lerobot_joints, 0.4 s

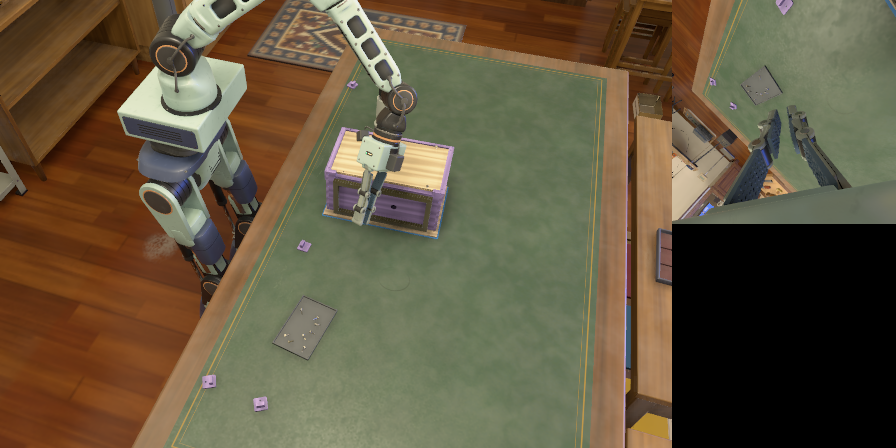R joints -9 46 -12 97 -32 50 51, 519 -146 962, -11 -54 -84, 42 74 -53, 13. Torso joints 447. Base. Camera 738 -1001 2000, -20 60 -77, 95 31 -1
{"j1.pos": -9.4, "j2.pos": 45.6, "j3.pos": -12.1, "j4.pos": 97.4, "j5.pos": -31.9, "j6.pos": 49.8, "j7.pos": 50.5, "grip.pos": 10, "t1.pos": 447.1, "forward.pos": 0.0, "left.pos": 0.0, "turn_left.pos": 0.0}

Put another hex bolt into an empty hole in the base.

{"j1.pos": -0.2, "j2.pos": 46.2, "j3.pos": -13.7, "j4.pos": 95.5, "j5.pos": -20.0, "j6.pos": 46.2, "j7.pos": 59.6, "grip.pos": 10, "t1.pos": 447.1, "forward.pos": -0.1, "left.pos": 0.2, "turn_left.pos": 0.0}
